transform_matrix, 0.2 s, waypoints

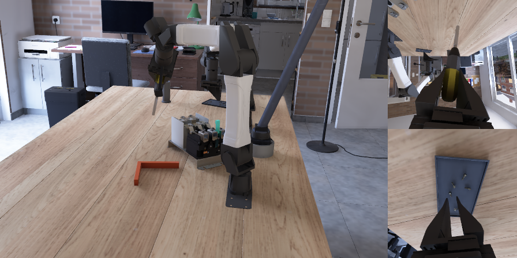R 192 -618 789, 1 1 -100, 8 100 1, 19. L 365 -17 995, 20 -80 -57, 97 9 21, 30. Camera 65 1336 1302, 12 -94 -33, -99 -14 3
right matrix: -0.997 0.083 0.007 0.192 0.083 0.997 0.009 -0.618 -0.007 0.010 -1.000 0.789; gripper: 0.019
left matrix: 0.119 0.973 0.198 0.365 0.597 0.090 -0.797 -0.017 -0.794 0.213 -0.570 0.995; gripper: 0.030

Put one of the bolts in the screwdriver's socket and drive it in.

right matrix: -0.997 0.077 0.002 0.192 0.077 0.997 0.002 -0.620 -0.002 0.003 -1.000 0.783; gripper: 0.012
left matrix: 0.118 0.973 0.198 0.365 0.598 0.090 -0.797 -0.017 -0.793 0.212 -0.571 0.995; gripper: 0.020
